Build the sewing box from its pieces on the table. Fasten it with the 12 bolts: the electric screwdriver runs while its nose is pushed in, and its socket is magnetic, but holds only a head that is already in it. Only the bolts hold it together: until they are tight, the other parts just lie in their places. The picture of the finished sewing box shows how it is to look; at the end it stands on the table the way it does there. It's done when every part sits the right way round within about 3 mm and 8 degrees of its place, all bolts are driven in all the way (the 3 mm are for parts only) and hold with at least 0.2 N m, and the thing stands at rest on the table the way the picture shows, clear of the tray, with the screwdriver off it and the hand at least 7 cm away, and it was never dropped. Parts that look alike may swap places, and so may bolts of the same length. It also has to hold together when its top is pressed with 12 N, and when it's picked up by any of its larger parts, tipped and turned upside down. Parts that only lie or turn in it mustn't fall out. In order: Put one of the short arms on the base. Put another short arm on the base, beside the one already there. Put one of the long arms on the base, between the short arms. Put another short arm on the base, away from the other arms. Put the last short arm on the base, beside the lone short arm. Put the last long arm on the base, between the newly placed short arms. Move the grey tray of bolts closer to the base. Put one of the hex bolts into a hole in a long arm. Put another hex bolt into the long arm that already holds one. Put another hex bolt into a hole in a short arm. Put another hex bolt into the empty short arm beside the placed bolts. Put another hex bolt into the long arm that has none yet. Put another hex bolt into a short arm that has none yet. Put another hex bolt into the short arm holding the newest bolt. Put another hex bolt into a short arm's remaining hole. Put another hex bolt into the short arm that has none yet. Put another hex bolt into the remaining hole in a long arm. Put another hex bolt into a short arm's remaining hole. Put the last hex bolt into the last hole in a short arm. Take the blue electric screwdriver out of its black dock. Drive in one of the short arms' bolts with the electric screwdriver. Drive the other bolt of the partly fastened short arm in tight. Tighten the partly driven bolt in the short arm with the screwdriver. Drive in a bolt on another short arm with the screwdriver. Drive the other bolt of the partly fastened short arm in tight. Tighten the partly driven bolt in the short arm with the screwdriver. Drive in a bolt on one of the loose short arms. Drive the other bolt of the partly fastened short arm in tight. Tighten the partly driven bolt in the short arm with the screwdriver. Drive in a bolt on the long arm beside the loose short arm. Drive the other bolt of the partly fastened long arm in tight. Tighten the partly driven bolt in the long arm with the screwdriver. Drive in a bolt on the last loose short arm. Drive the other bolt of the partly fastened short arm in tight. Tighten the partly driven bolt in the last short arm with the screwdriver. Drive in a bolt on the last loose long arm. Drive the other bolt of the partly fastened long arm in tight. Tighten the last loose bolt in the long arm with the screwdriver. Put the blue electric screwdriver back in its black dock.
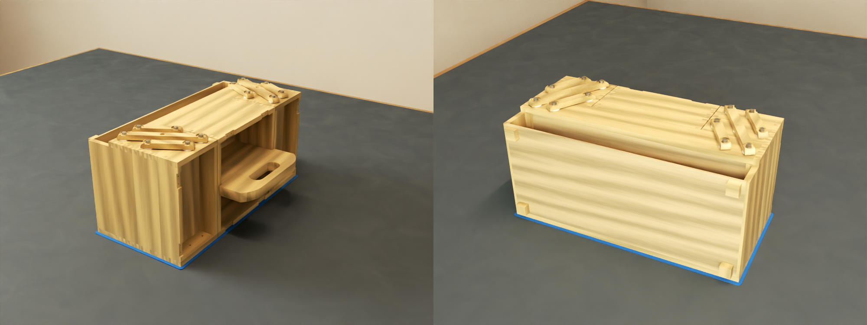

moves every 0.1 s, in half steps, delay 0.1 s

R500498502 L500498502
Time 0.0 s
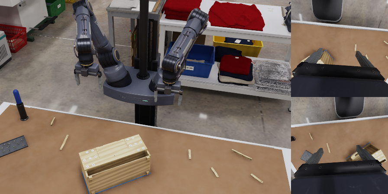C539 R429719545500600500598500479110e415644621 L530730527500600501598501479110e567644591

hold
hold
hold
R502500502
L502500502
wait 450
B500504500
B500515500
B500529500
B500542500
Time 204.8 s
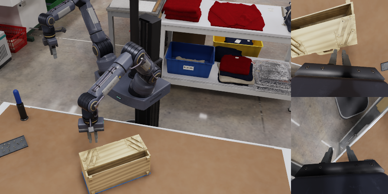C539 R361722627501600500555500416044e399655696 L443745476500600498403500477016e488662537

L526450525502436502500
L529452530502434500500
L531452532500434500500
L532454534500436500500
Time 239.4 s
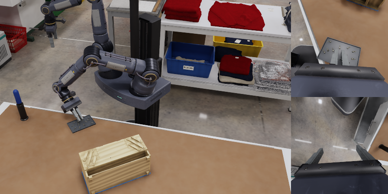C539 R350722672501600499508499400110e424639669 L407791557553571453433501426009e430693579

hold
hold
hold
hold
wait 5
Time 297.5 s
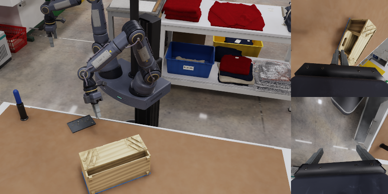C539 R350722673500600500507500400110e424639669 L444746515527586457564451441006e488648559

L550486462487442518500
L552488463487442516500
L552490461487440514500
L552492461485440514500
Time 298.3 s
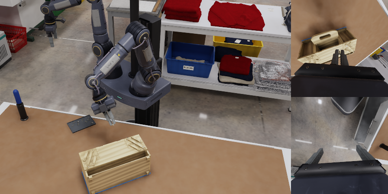C539 R350722673500600500507500400110e424639669 L465742497541586470590467529006e491649556

L552508463478442508500
L549512464479442506500
L545516464479444506500
L545522466477444506500
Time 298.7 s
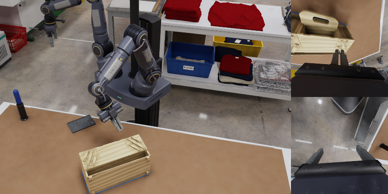C539 R350722673500600500507500400110e424639669 L474744489547585476573478564006e489650554

L542526469477448506500
L533530476479456504500
L523530484486468501500
L516528491490478500500
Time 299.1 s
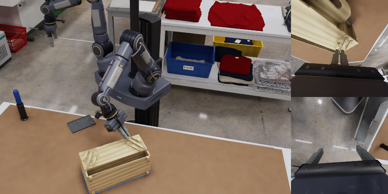C539 R350722672500600500507500400110e424639669 L483750482553583482541494591006e483656548

L509520498496490501500
L506510501
L502504500
hold
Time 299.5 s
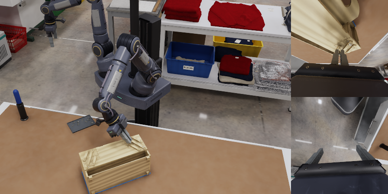C539 R350722672500600500507500400110e424639669 L484754481554583483535497594006e481657546

hold
L502498502
hold
hold
hold
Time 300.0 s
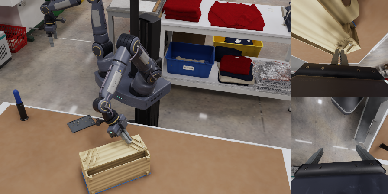C539 R350722672500600500507500400110e424639669 L484754481554583483535496594006e481657547

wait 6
L502500500
L502502500
L500506502
L500508502
L500510502
L500508502
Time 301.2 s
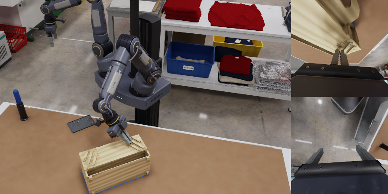C539 R350722672500600500507500400110e424639669 L484756481554583483535497594006e480658546

L500506502
L500504500
L502504500
hold
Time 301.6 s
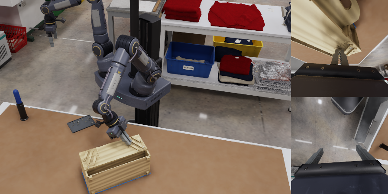C539 R350722672500600500507500400110e424639669 L483757481554583483535496594006e480659545

L502500502
hold
hold
hold
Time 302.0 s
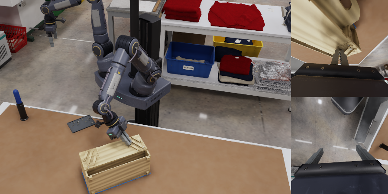C539 R350722672500600500507500400110e424639669 L484758481554583483535496594006e480659545

hold
hold
hold
hold
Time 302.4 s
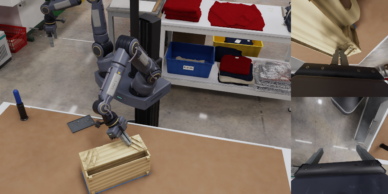C539 R350722672500600500507500400110e424639669 L484758481554583483535496594006e480659545

hold
L502500502
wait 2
L500500500
hold
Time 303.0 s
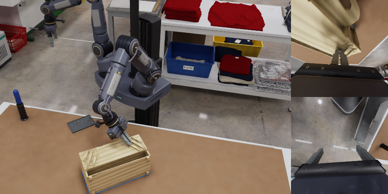C539 R350722672500600500507500400110e424639669 L483758481554583483535497594006e479659545

hold
hold
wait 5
L502500500500498500514
L502500500500498500505
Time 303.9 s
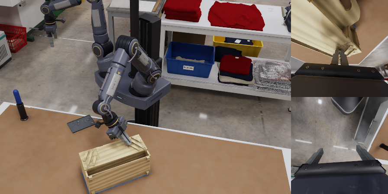C539 R350722673500600500507500400110e424639669 L483758481554583483535496594006e479659545

hold
hold
L502498502
hold
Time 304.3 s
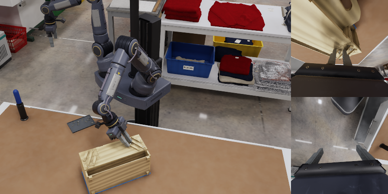C539 R350722672500600500507500400110e424639669 L483758481554583484534496594020e479659545

hold
hold
hold
hold
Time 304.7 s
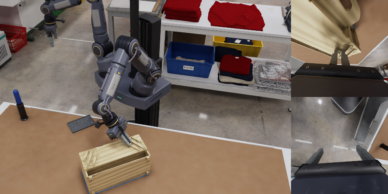C539 R350722672500600500507500400110e424639669 L483758481554583484534496594011e479659545

hold
hold
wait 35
L502496500
L502494500
